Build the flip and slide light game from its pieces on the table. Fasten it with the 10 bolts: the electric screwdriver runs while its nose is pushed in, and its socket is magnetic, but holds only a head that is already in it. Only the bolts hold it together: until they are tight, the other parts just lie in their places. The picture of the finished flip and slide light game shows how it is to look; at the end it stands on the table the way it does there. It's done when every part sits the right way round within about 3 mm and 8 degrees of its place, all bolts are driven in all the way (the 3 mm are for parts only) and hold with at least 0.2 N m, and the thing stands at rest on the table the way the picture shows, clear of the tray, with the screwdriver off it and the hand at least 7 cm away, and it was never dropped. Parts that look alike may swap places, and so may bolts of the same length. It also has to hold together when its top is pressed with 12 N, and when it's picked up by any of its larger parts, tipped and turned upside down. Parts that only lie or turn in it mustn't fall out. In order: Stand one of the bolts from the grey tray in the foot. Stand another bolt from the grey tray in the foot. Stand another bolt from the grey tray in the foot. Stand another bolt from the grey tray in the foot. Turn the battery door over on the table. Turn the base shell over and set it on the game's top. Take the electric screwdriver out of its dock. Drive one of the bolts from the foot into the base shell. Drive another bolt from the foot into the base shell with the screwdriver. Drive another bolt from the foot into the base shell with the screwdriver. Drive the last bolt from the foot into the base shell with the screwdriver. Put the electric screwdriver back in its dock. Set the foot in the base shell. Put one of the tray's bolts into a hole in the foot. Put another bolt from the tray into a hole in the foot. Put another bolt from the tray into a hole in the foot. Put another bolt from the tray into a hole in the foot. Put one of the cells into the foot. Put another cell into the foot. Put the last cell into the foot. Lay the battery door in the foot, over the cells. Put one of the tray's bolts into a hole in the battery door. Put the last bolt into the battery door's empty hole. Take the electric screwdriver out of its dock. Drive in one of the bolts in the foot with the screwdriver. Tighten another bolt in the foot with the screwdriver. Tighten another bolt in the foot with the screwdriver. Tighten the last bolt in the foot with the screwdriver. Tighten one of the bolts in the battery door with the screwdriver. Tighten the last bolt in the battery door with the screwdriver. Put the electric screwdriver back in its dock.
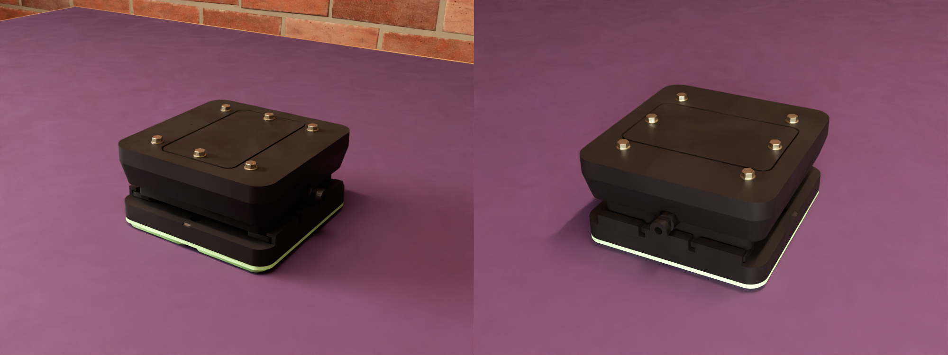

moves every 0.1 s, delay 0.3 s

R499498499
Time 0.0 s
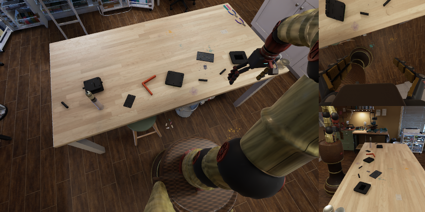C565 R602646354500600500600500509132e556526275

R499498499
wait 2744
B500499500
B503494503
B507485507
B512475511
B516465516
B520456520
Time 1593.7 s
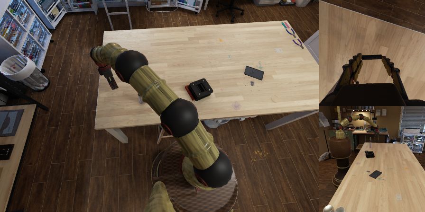C565 R420712396500600501470499595066e479587327

R555494514500529499500
R555497512500529499500
R553498512500530499500
R554498511500530500500
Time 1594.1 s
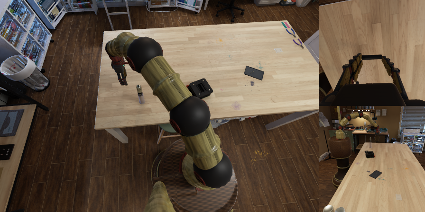C565 R442709402500600501512499599066e491579330

R555499509500530500500
R555498507500530499500
R554498505500531499500
R555498503500531499500
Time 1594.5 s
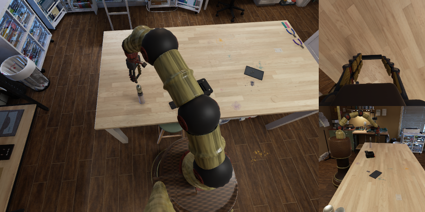C565 R460709406500600501547500588066e499575332

R555498501500530500500
R556498498500530500500
R556499496500531499500
R556499496500531499500
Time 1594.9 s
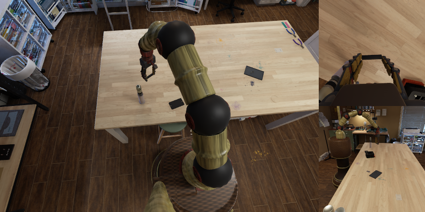C565 R485709408500600500584499555066e513570334

R555500494499530499500
R554499492500530500500
R554498490500530499500
R555497489500530499500
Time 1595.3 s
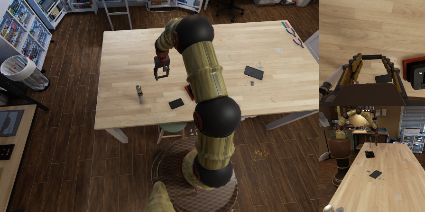C565 R507710407501600500599499514066e525566333

R555497487499530499500
R555496488500530500500
R556497487500529500500
R555498487500529499500
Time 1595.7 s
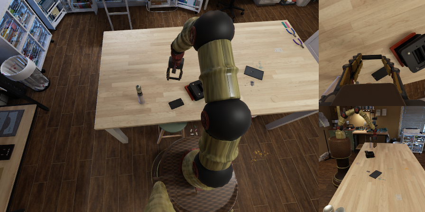C565 R526709403501600500597499476066e533563332

R554500485499529499500
R553500486500530499500
R552501486500529499500
R547503487500526499500
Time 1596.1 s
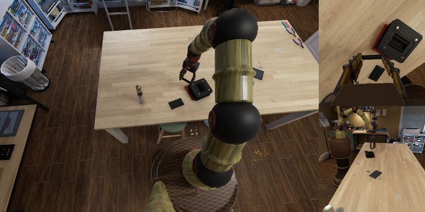C565 R548709398500600499578499438066e545560329

R540504489500522499500
R525505492500514499500
R510504496
R501502498500501499500
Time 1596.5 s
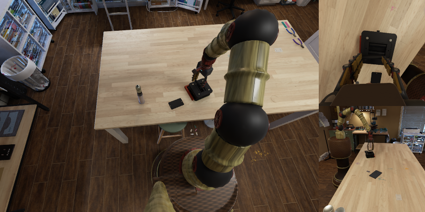C565 R568710394500600499548499412066e556560327

R499501499
R500501498500501500500
R501501498
hold
